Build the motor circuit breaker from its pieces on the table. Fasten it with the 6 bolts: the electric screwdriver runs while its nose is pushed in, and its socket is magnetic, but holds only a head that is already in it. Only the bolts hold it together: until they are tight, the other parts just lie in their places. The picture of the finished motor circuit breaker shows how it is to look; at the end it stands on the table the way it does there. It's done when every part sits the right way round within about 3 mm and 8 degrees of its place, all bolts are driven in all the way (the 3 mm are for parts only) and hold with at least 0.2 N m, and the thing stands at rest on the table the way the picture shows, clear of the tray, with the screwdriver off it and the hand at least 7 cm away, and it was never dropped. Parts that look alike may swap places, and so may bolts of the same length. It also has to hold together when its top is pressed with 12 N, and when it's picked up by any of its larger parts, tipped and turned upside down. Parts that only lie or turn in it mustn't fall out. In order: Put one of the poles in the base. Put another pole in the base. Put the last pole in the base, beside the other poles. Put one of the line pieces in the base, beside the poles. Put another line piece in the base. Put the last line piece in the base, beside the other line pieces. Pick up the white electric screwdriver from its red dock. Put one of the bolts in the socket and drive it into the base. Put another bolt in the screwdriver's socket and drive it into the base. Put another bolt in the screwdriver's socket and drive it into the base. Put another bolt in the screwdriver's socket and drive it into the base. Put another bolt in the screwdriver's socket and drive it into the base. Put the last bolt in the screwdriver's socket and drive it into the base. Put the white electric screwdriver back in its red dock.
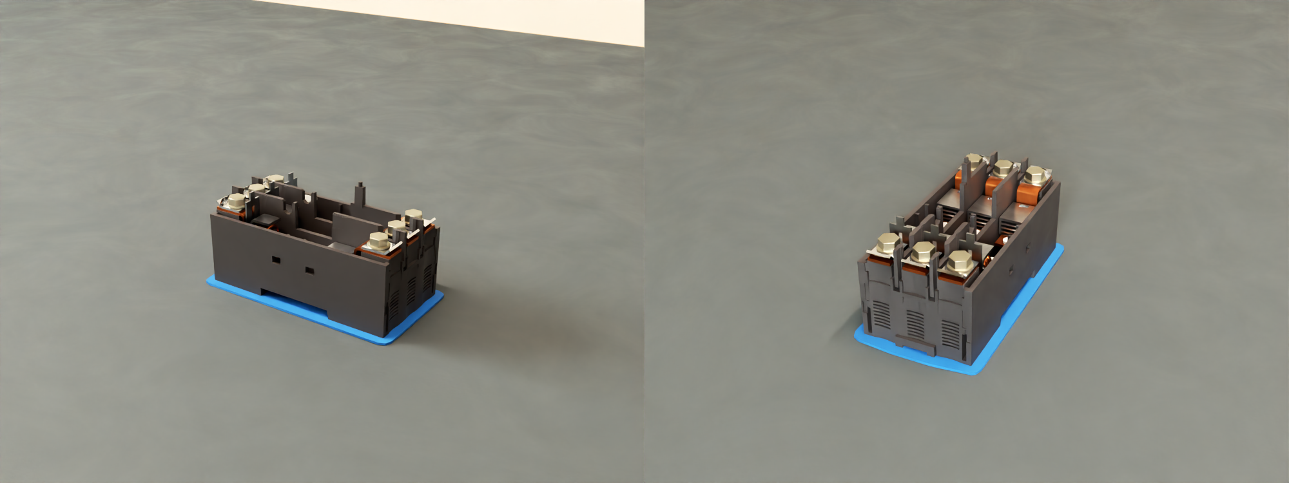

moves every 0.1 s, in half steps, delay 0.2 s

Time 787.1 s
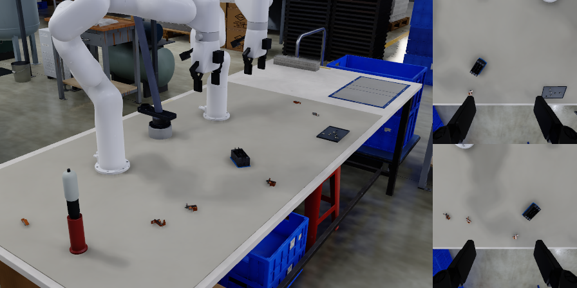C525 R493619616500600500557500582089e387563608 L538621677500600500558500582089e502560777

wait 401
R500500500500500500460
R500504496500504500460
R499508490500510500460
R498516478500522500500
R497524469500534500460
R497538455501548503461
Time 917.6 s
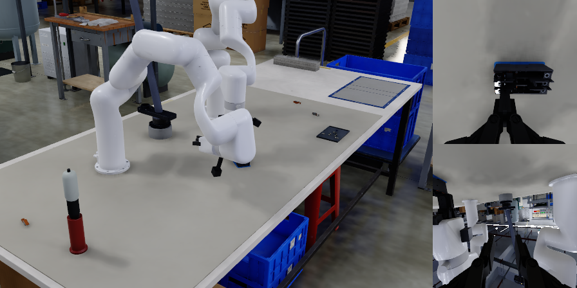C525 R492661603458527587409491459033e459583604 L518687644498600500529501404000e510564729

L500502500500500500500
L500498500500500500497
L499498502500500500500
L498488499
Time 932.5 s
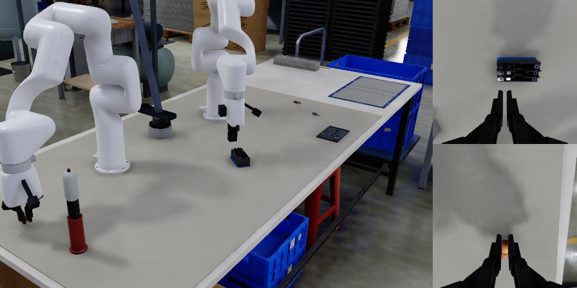C525 R365691529500600500425499433010e400562600 L518677644499600500529501404006e508562735

R501486503
hold
R500500500
R500500500
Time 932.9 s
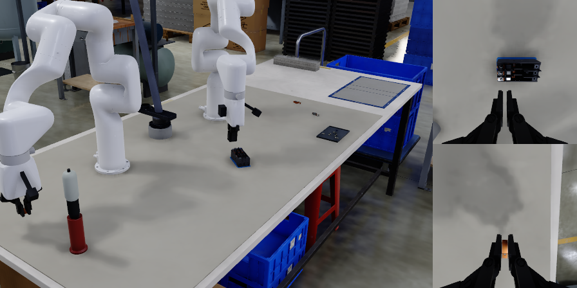C525 R365686529500600500425500433010e401561604 L518677644499600500529501404006e508562735

hold
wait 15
L500500500500500500515
R504498505501502498500 L497496496497504501500
R511496513504504497500 L496490491492510502500
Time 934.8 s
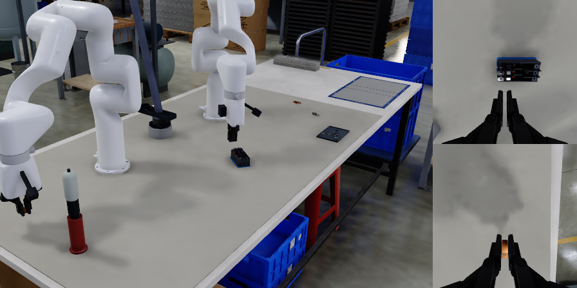C525 R365685529500600500425500433010e401561604 L518677644499600500529501404006e508562735

R523492524506510497500 L492480482485518503500
R533488536510514494500 L488474475478528506500
R544484549512520491500 L481468467472538510500
R555482562518528487500 L478464461465544510500
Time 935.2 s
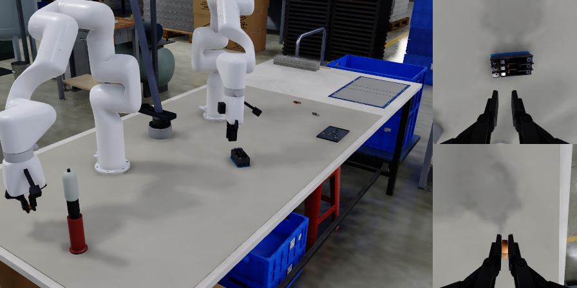C525 R369684532502600503422503438010e401560607 L516674641496600493520494402020e507561737

R562482570521532486500 L472462455460548510500
R566482575525534487500 L474466456460550510500
R568482580528536486500 L476470455460550510500
R566482579532536488500 L473470453460550510500
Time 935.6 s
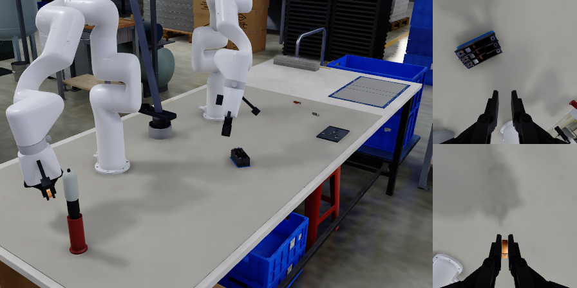C525 R380681546512598514412517457010e403558617 L511666633482594471488469406021e506560741

R565482581535538490500 L472476455460550510500
R565480581537538490500 L472480455460552510500
R565480574541538492500e511500513 L472484455459552512500
R566480563544540494500 L472486455458554511500
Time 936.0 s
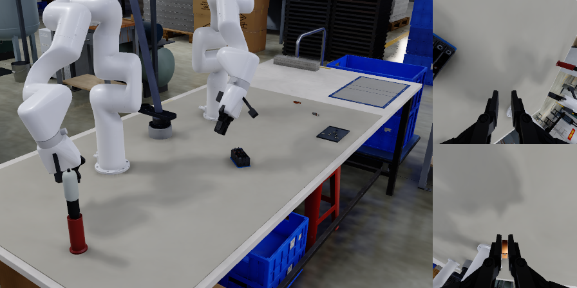C525 R395677563526591531406531488010e405558626 L505660623461581456460442429021e507561739

R565482551549540497500 L473494458458556511500
R567484541553540499500 L469494456457556513500
R572484530556540501500 L474500456457556513500
R574486522560538503500 L474502459458554514500
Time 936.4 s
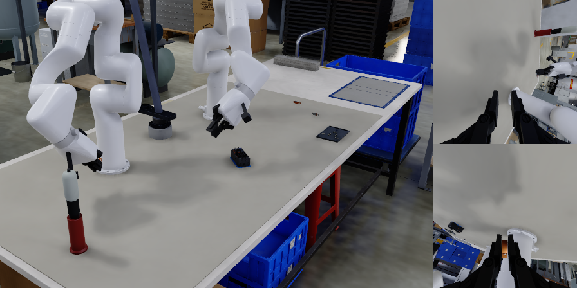C525 R409673576540578549408530527010e406558628 L498657614437562454444422471021e514565731

R579486518561534506500 L481506464465546510500
R584488521561532508500 L484508471472538510500
R590488524563530514500 L486506479478528506500
R591490529563528514500 L492510489486516504500
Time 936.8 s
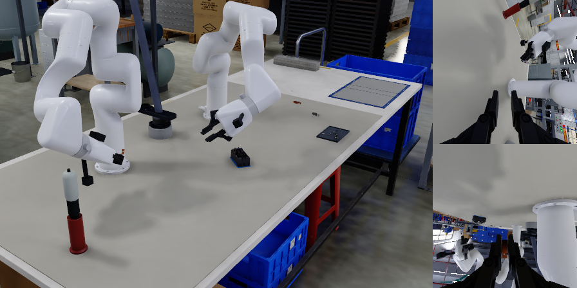C525 R425669581552555565419507559010e405559615 L493658605417545466448416514021e525575717

R592494532565524515500 L495504493492508502500
R590498535564522516500 L498502499499504502500
R589500541563518518500 L500500500
R589500546563514518500
